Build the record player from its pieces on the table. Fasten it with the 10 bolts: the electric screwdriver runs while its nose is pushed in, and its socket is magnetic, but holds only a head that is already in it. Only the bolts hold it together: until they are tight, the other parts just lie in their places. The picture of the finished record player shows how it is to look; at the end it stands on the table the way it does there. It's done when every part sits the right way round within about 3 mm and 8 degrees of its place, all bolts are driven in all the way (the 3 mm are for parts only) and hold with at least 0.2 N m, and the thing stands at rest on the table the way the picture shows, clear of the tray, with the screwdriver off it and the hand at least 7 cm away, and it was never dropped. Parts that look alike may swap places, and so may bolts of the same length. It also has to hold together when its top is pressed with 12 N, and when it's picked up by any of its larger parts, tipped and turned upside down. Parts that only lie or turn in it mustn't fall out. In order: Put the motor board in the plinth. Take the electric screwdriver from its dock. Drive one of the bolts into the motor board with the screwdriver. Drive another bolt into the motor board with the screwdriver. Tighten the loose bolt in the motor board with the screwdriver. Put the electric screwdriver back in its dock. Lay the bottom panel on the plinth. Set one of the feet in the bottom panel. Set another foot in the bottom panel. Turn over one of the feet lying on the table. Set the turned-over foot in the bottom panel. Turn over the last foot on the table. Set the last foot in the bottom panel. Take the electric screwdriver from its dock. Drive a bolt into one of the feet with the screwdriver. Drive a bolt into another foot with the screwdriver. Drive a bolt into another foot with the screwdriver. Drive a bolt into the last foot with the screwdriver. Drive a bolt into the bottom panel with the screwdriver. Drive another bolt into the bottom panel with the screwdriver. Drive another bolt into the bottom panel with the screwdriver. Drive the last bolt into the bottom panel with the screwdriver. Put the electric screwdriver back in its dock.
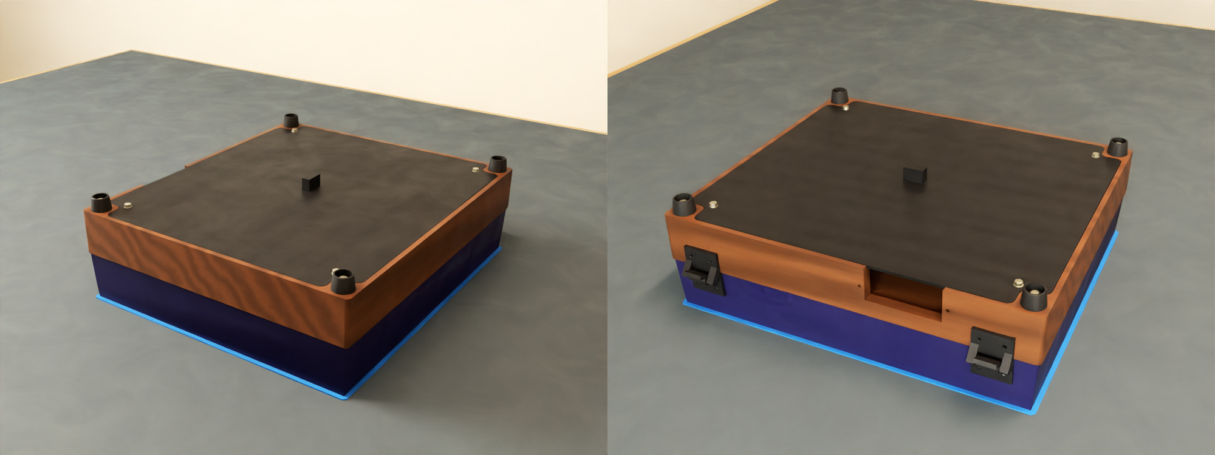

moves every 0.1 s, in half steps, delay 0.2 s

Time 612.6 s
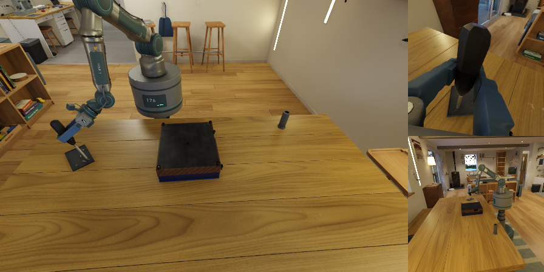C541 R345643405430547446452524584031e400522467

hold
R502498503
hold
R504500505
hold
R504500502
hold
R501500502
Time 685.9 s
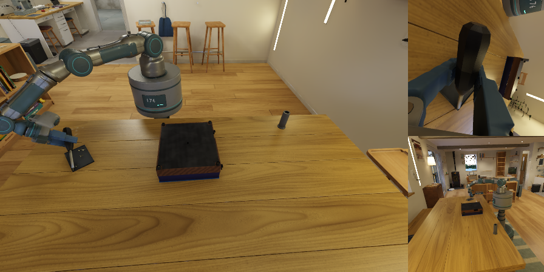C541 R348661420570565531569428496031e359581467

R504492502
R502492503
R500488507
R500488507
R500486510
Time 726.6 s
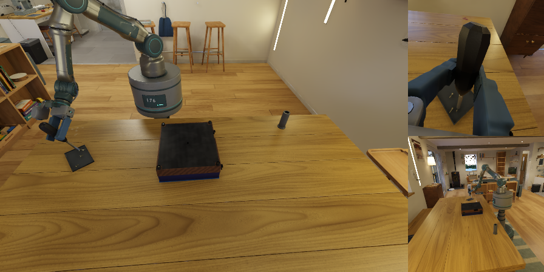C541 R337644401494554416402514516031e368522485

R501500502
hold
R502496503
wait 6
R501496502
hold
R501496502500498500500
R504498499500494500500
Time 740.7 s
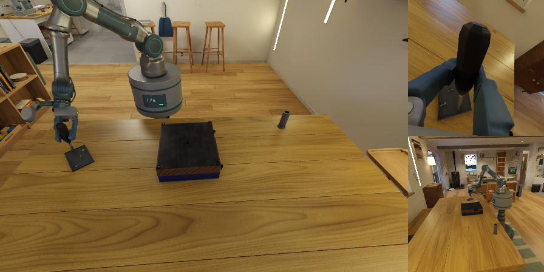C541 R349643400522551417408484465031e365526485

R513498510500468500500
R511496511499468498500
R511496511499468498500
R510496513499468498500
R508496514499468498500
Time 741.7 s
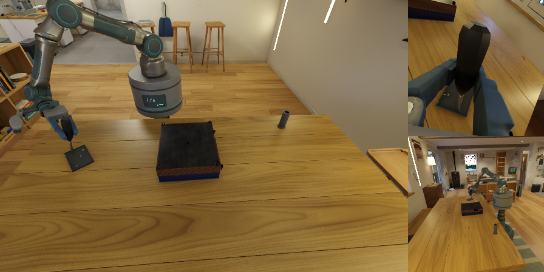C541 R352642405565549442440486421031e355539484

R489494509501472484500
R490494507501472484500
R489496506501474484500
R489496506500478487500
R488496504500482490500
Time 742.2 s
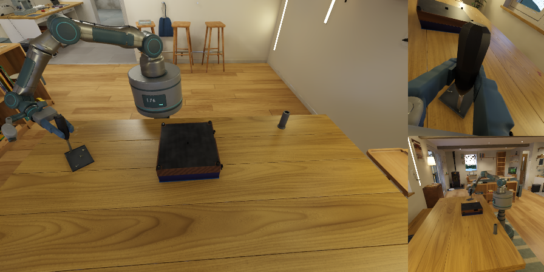C541 R349641407582541460458494409031e351553481

R489496506500490493500
R489498506499496496500
R491496504
R490496500
R493498498
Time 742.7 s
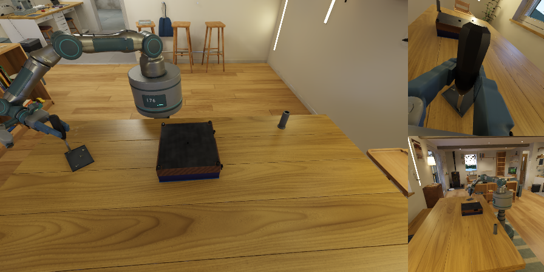C541 R345641409590534472471497404031e348568479

R493498498
R496498498
R496496498
hold
R500498500
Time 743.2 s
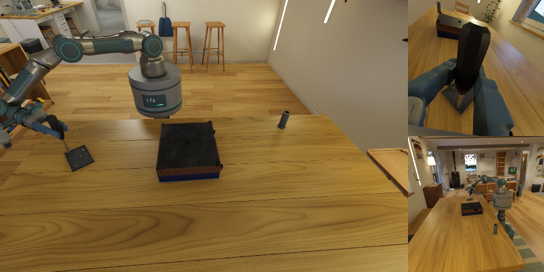C541 R344641408590533472471498404031e348570479

hold
hold
hold
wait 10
R504496502
R506492501
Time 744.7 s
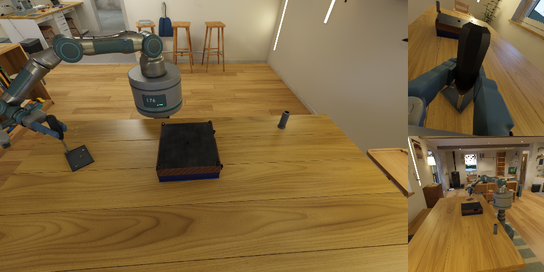C541 R344641408590534472471497404031e348570479

R504488502
R504484505498500501500
R504484512494502502500
R506482518488504501500
R507480525480506503500
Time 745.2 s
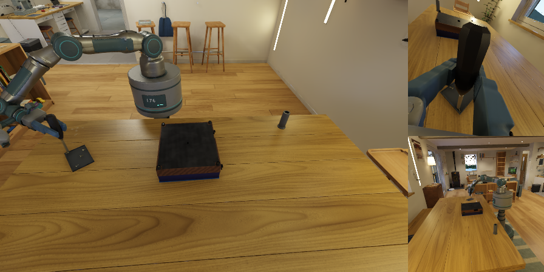C541 R344639408589535470470495405031e348566480

R509478531474508505500
R512478536470510507500
R516482538470512510500
R521488534470512513500
R524492532471514515500
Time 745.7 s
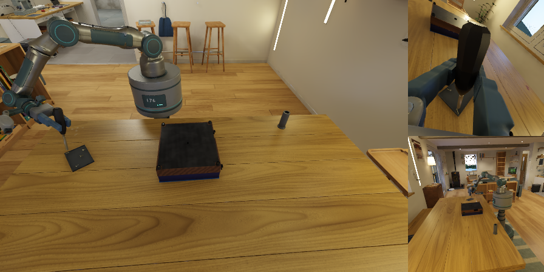C541 R346635414585531457464475410031e347554485

R527498529472516516500
R532502526475516519500
R535508519477516523500
R535512513482516526500
R537518509486516528500
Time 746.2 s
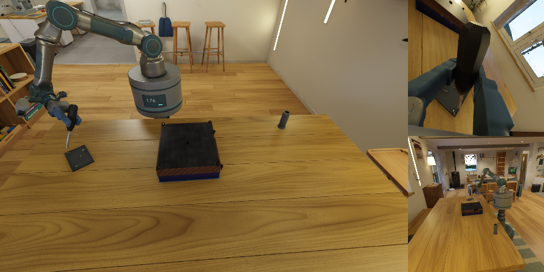C541 R353636421573529438458447426031e349539492

R539522505489514531500
R541528501493512533500
R539532498498512534500
R536536495501510534500
R534542494507508535500
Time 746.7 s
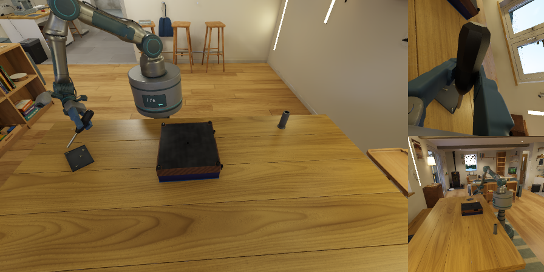C541 R363643422552540425468427439031e356529492

R528546494511504534500
R525546496513502533500
R520546497513500530500
R517538499514500525500
R512528499511498517500
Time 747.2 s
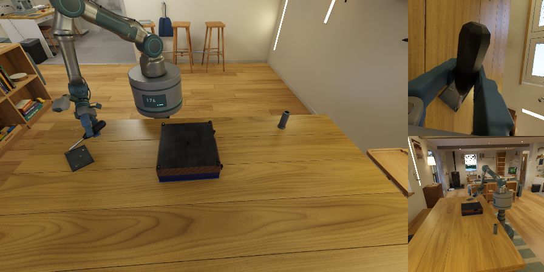C541 R369655420536557426486425435031e363526487

R507516502507498510500
R502508503
hold
R501498502
R501496502
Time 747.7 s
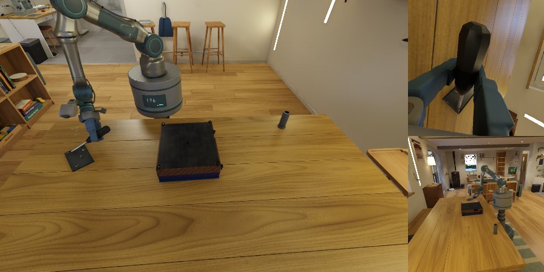C541 R371661420530565431494429430031e367527482

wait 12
R500496503
R497496502
R491496502500502500500
R488496501
R488496501
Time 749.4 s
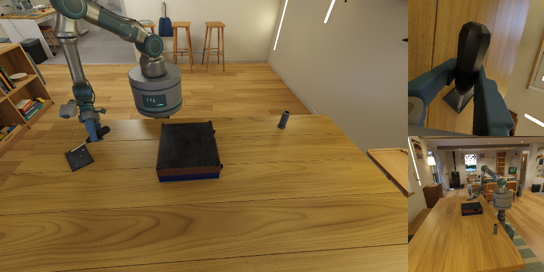C541 R370661419530565431494429430031e367527482

R490496500
R492496499
R493496498
R496496498
R498496497
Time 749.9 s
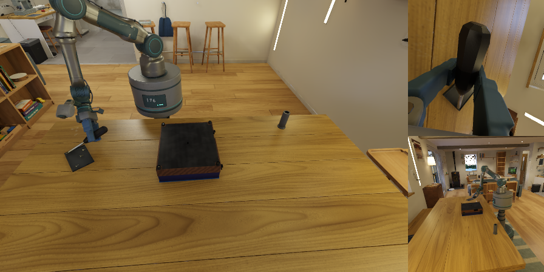C541 R367661419530565430494428431031e366528483

hold
hold
hold
hold
hold
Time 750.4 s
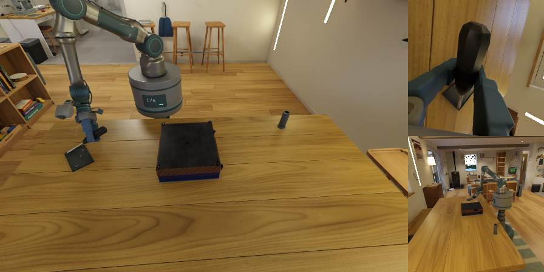C541 R367661418530565430494429430031e366527483

R498498501501500502500
R500500503512494506500
R502504503526488511500
R504506505532486516500
R502506506532484516500
R499506506532484516500
R499504508532484516500
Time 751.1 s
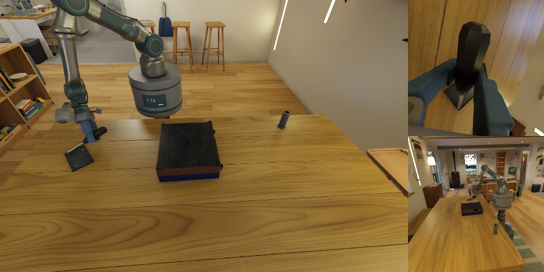C541 R368663419529580448507444418031e372523481

R500504507532486516500
R498504507532484516500
R498504507532484516500
R499504508532484516500
R499504508532484516500
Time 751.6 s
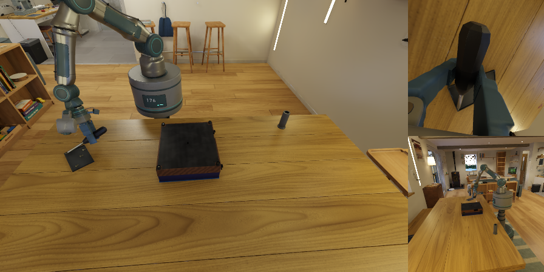C541 R368665421523594477525471408031e379522477

R497502510532484516500
R497502510532484516500
R497502510532484516500
R497502510531484517500
R496500511531484514500
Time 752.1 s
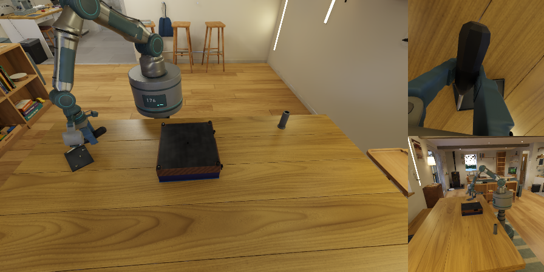C541 R367667423511599508540503408031e386527469

R497500512531484514500
R497500512531484514500
R496500511532484516500
R496498511534484514500
R496498511533484513500
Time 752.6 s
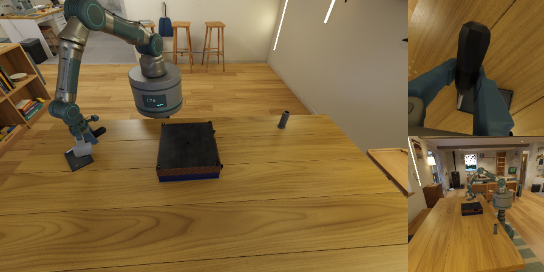C541 R366668425495593535550533420031e392535461

R496498511530484513500
R498498507519490508500
hold
hold
hold
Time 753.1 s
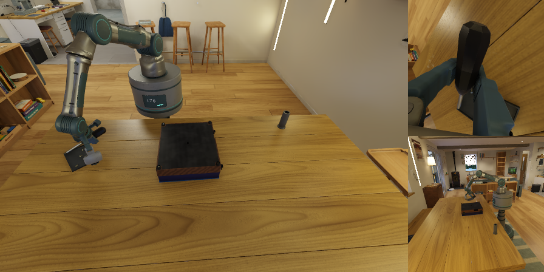C541 R365668427482583552553553433031e396544455

hold
R502496499496502495500
R502496496486508491500
R505496494472512486500
R504496492467516483500
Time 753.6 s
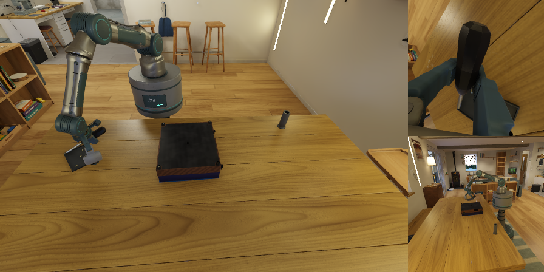C541 R365668426484585551553551432031e396544455

R506494491467516483500
R504494489468516484500
R504492489468518484500
R504490492467518483500
R504490492467516483500
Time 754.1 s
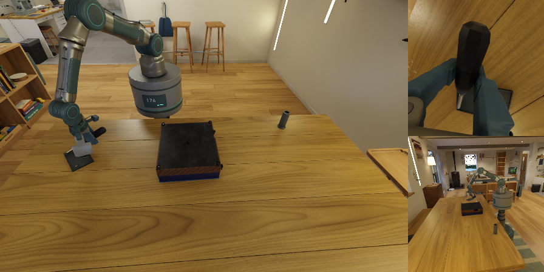C541 R366667424502597524546520414031e389531464

R504490492468516484500
R503490490468518484500
R501488492468518484500
R500486493466516486500
R500486493466516486500
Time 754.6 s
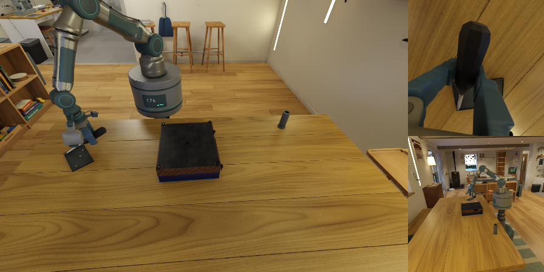C541 R367666421517598494534489407031e383524473

R501488494468516484500
R498486494468516484500
R496486495468518484500
R494486495466518486500
R495488496466516486500
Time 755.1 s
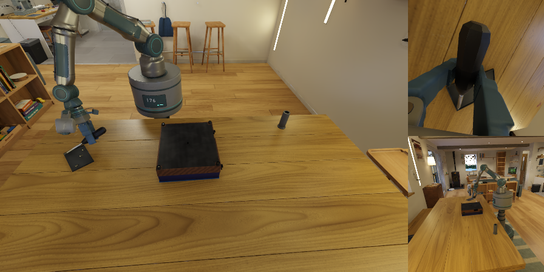C541 R367664419526589464518459411031e376522479

R496486498468516484500
R496486498468516484500
R496486498468516484500
R497488500473514488500
R497492500485508494500
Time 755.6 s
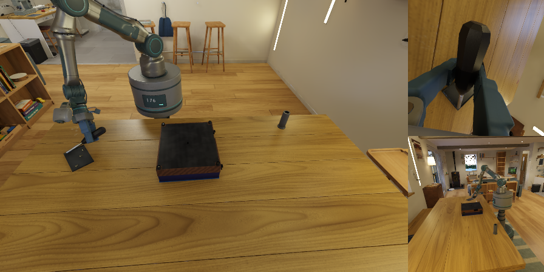C541 R366661418530571436499433425031e368526482

hold
R500496503500502500500
hold
R500496503500500500500
hold
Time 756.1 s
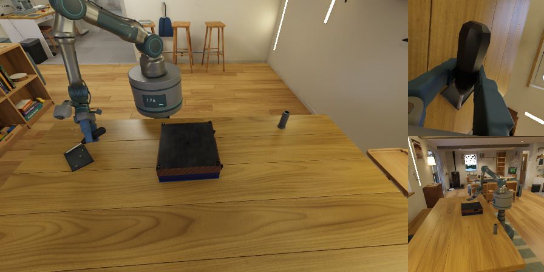C541 R366661417529565430494428430031e366528483

hold
R498496501
R497494500
hold
R497494500
R501492502
R502490503
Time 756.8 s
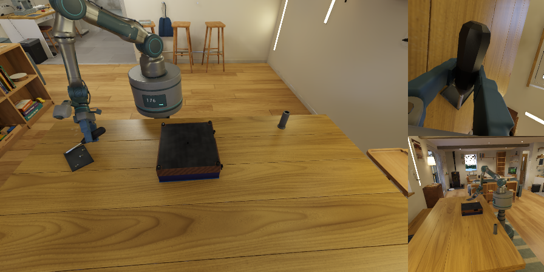C541 R366661417530565430493429430031e366528483

R505488506
R508488507
R512486503
R514488499
R519490495
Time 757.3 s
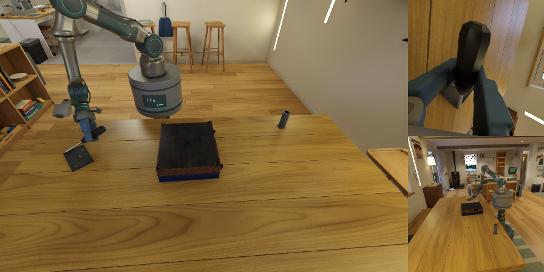C541 R366659418529565430494428430031e366526483

R521492494
R518492494
R513492497
hold
R504494502
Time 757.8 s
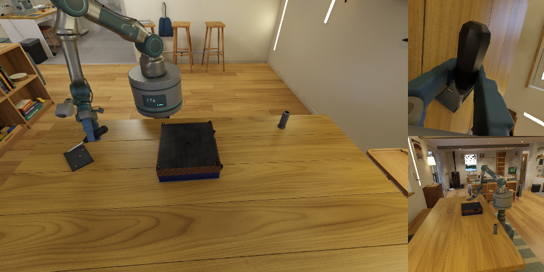C541 R371658416529565430494429430031e370524482

hold
R501496502
hold
hold
hold
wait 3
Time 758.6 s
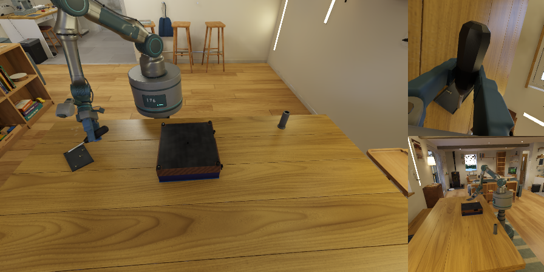C541 R371658416529565430494429430031e370524482

hold
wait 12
R502494503
R506486501
R512474499500498497500
R525458493500496493500
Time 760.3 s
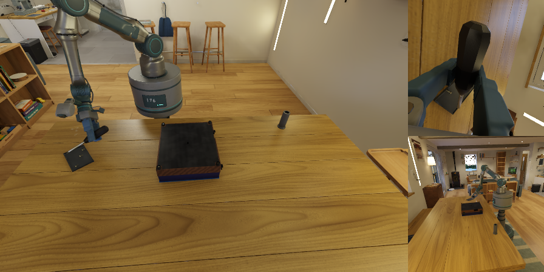C541 R371657416529565430494429430031e370524482

R541442491499496488500
R560434487499494483500
R573430484500492477500
R581434484501490474500
R583436487502488476500
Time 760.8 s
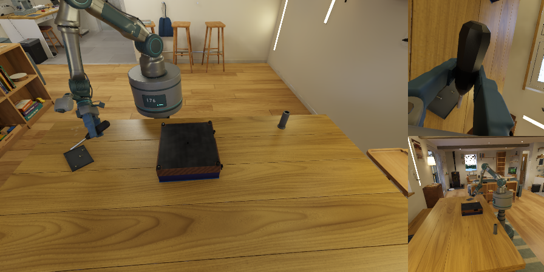C541 R381645413538562431489429430031e378515484

R584438491503488475500
R585440496505488476500
R584444501506488475500
R585448503509486476500
R583452507511486474500
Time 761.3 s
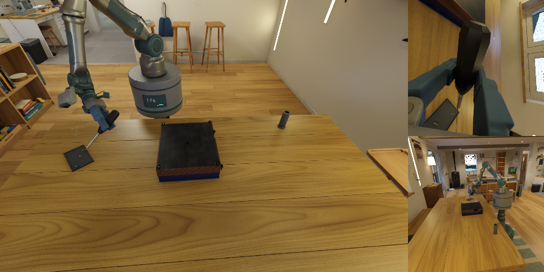C541 R402630410557554438481435426031e388509485

R583454510512486476500
R581456516513486477500
R581458521513484477500
R578460526516484478500
R576466530517482479500
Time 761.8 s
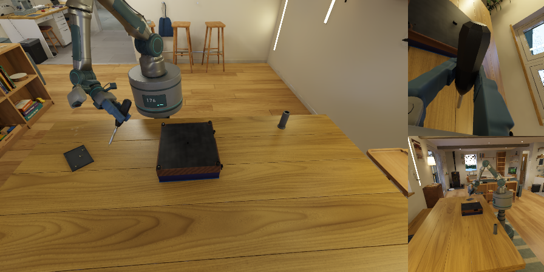C541 R423619412574546451478448417031e396506485

R577470534520482480500
R575472536521482481500
R573474540522482483500
R571478544523482485500
R566482547526480485500
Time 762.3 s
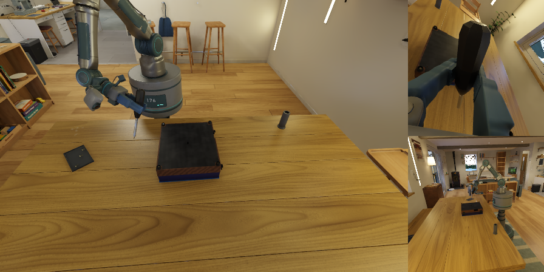C541 R442612420587539471484467407031e403504483

R565486549526480485500
R560494549527480487500
R556500550527480489500
R544508544522482493500
R532514536518486497500
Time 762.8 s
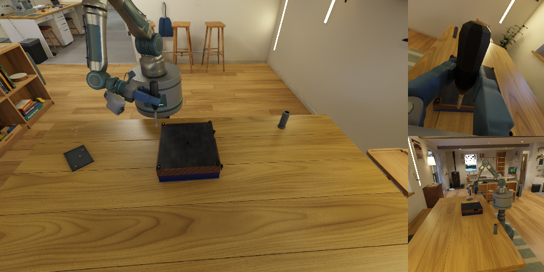C541 R458609430594532492496488401031e408506480

R518516524510492497500
R508512514506496498500
hold
hold
hold
